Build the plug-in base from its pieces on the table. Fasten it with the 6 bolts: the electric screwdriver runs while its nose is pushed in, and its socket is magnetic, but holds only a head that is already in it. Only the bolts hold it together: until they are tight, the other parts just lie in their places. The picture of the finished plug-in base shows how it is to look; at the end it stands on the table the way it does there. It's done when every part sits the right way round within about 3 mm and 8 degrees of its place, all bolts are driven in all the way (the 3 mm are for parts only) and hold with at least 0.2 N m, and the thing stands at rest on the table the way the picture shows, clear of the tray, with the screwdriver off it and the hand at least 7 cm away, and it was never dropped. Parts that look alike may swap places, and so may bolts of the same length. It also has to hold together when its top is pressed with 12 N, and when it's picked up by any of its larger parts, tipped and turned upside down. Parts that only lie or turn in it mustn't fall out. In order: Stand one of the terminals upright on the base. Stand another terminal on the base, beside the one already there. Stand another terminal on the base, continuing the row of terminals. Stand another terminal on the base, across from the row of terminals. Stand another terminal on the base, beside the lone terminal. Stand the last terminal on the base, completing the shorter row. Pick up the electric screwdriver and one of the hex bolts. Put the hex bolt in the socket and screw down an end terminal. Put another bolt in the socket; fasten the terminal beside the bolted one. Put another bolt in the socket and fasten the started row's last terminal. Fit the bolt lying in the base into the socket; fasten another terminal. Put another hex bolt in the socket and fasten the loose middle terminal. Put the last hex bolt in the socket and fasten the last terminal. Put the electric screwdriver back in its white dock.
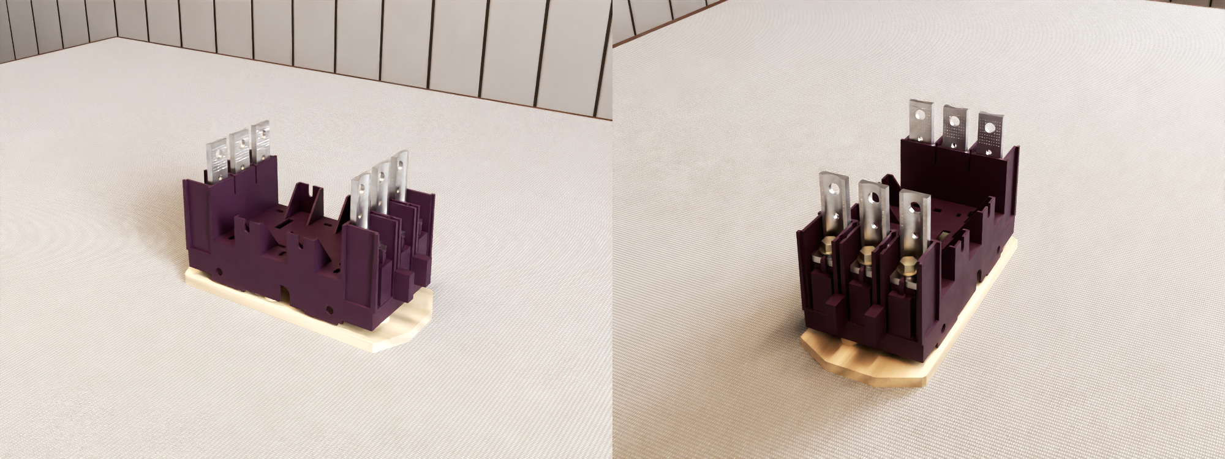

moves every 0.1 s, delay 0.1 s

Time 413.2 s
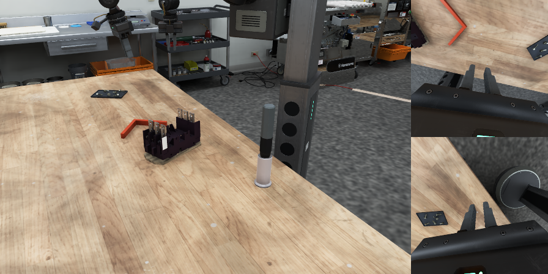C526 R452586663500600500599500511018e493495703 L427573569521597507450505586022e444485514

R499499495500499500500 L503500494500499500500 B500500581
R499499496500499500500 L503499495500499500500 B500500583
R499499496500499500500 L502499496500499500500 B500500584
B500500584
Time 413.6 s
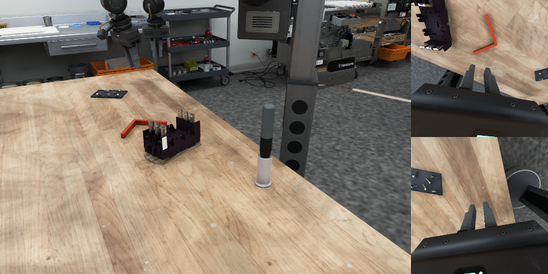C526 R441586630500600500593500537018e471495678 L442572532519597512429505570022e472485484

R500500499 L501500499 B500500584
B500500584
R501500501 B500500581
R501499502 L500499502 B500500581
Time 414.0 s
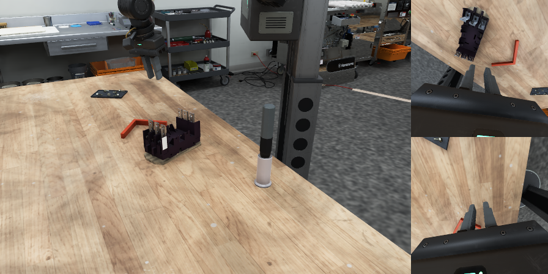C526 R439586596500600500581500559018e456495650 L465573502515597517413505549022e507485463

R500499503 L498499503 B500500578
R500500504500501500500 L497500504500501500500 B500500576
R499500506 L496500504 B500500573
R499500506500501500500 L495499504500501500500 B500500569
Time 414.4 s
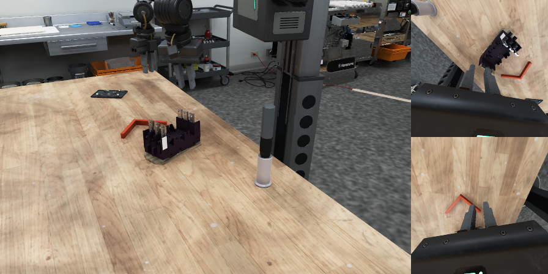C526 R445586567500600500565500576018e448495624 L491573481511597520404505528022e540485452

R498499507500502500500 L494499505500501500500 B500500565
R498500508 L493500505500502500500 B500500562
R497500508500502500500e497496507 L492500505500502500500 B500500558
R496500509 L491499505500502500500 B500500552
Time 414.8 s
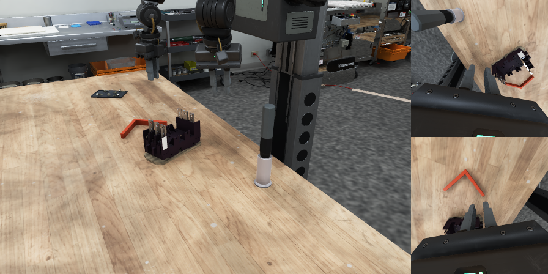C526 R453586547500600500552500586018e445495603 L513573470508597521401505512022e566485450

R495500509499502500500 L489499505500502500500 B500500547
R495500510499502500500 L488500505500502500500 B500500542
R494500511500503500500 L488500505499503500500 B500500535
R493500511500503500500 L487500505499503500500 B500500529
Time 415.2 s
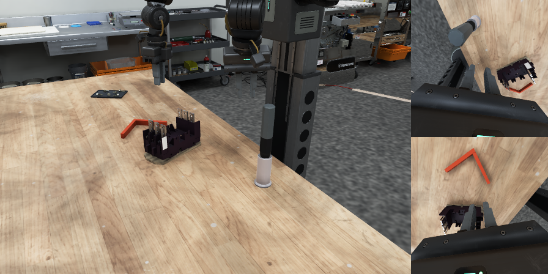C526 R459586536500600500543500590018e444494590 L527573465505597522400505502022e581484452

R493500511500503500500 L486500505500503500500 B500500524
R493500511500502500500 L486500505 B500500518
R493500511500502500500 L486499504500502500500e485495504 B500500511
R493500512500503500500 L486499504500503500500 B500500505
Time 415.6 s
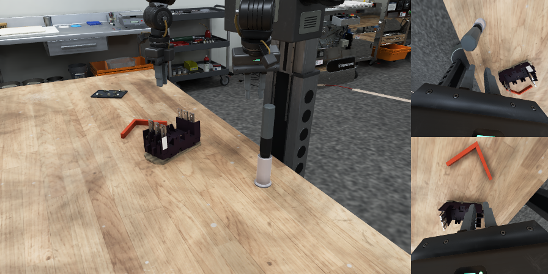C526 R460586534500600500541500591018e441494587 L529573464505597522400505500022e583483454

R493500512500503500500 L486499505500503500500
R494500510500502500500 L489500505500503500500
R496500506500502500500 L493500502
L496500501
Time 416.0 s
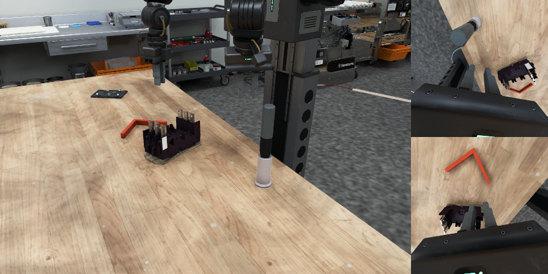C526 R458586538500600500544500590018e439494591 L524572466506597522400505504022e579483455

hold
hold
R500500501
hold
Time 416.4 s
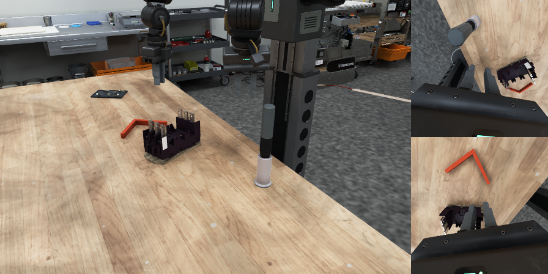C526 R458586538500600500545500589018e439494591 L524573466506597522400505504022e578483455

hold
hold
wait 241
R498501503500498500500 L501498500
R495502506500496500500 L502495498499499500500
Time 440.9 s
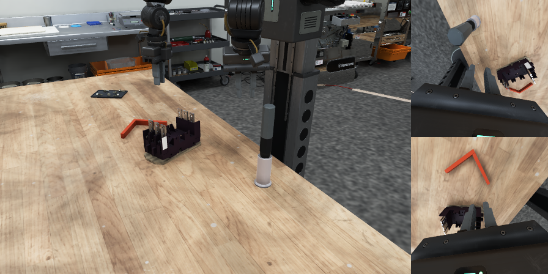C526 R458587538500600500544500590018e438494591 L524572466506597522400505504022e578482455

R491503512500491500500 L503490497498498500500
R487504518500486500500 L504484495497496500503
R481506526500481500500 L507482492496494500500
R475509534500476500503 L511484489494492500507
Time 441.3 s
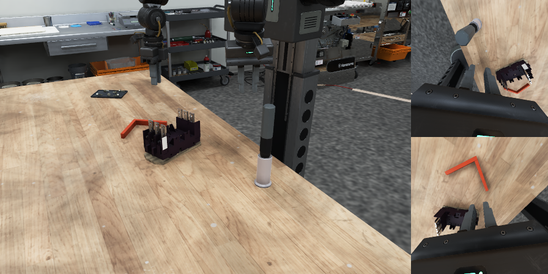C526 R452589546500600500526500597018e434494598 L526567463505598518400505498025e582479456

R472511538500473500500 L515490486492490500500
R470511539500472500496e484499537 L517497482491488500503
R469511539500471500500 L518504481492488501500
R469510539500471500494 L516508483493489501504
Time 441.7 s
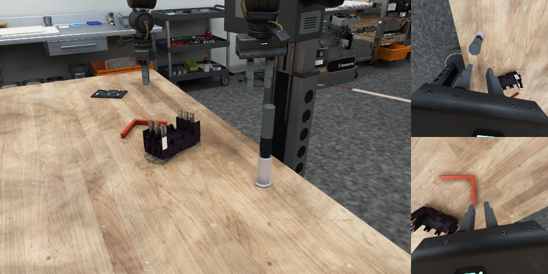C526 R439593562500600500485500599016e427494614 L533565456502600507402503481032e591479455

R470511539501471500500 L513508487494491501500
R471512538500470500500 L509507491495494501503e509501499
R471512538500470500500 L505504496497497500500
R470511539500470500500e493508538 L502501499499499500504
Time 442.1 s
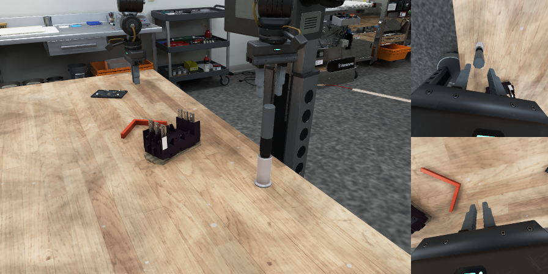C526 R427598578500600500444500583015e422496629 L537568452500600500404500472039e595480454

R470511539500471500500
R470512540500470500503e495514540 L500500500500500500504
R470511540500470501500
R470511539500471501497e499515536 L500500500500500500503
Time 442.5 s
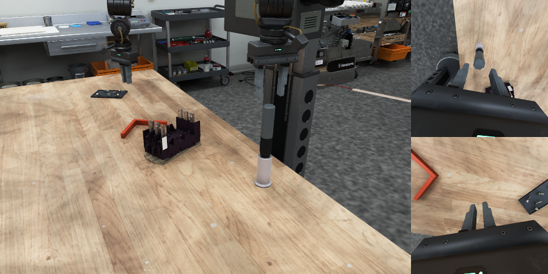C526 R414603595500600500415500552018e421500646 L537568452500600500404500472047e595479454

R470512539500470500500
R471511538500470500500e502512530
R470511538500470500500 Le501504501
R470512539500470501500e504513526
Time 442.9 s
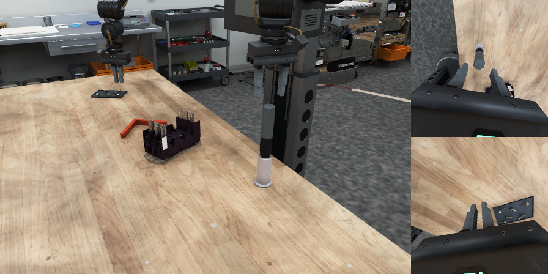C526 R401608611501600500401500511012e421506659 L537568452500600500404500472050e595479454

R470511539500470501500
R470510539500471500500e503508517 L500499500500500500505
R471512537500472500500e503512513 L500500500
R474515535500475500500
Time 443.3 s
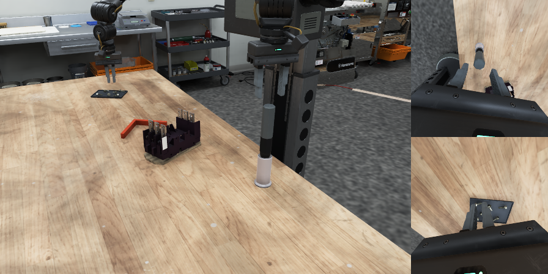C526 R389613627500600500405500469012e423510667 L537568452500600500404500472055e595480454

R480516528500480501500 L500500500500500500497
R486516519500485501500
R491513511500490501500
R496511505500495500500 L500500500
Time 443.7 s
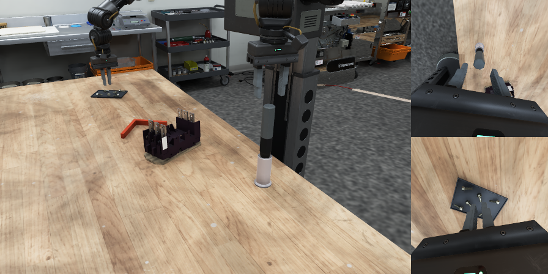C526 R382619636500600500415500448012e423514667 L537568452500600500404500472052e595479454

R499507502
hold
hold
hold
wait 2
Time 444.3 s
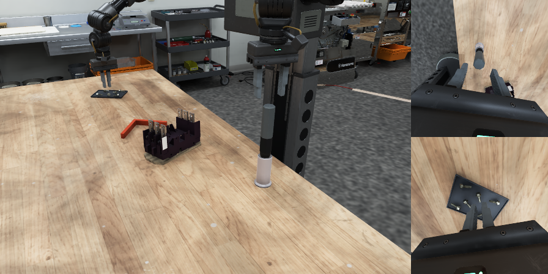C526 R382621637500600500415500447012e423515666 L537568452500600500404500472052e595480454

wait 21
R500501500 L501501500
R500503500 L501503500
R500506499500501500500 L501506500
R500509499500502500500 L500511500
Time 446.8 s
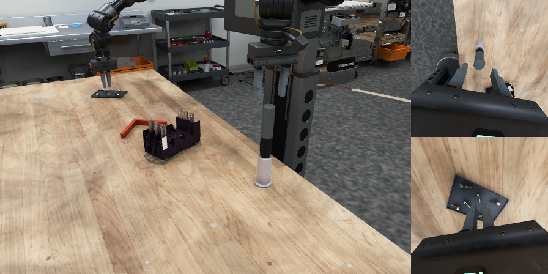C526 R382623637500600500415500447012e423516666 L537569452500600500404500472052e595480454

R501512499500502500500 L500517500
R501513499500502500500 L500524500
R501512499 L500528500
R501510499 L500529499
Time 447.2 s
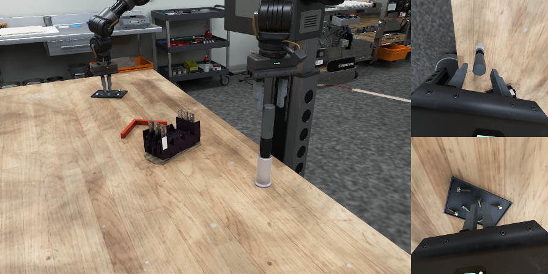C526 R382628636500600500414500450012e423520664 L537579452501600500404501472052e593486452

R500508499 L499528500
R499506500 L499526500
R500504500500500500488 L500522500
L500515500
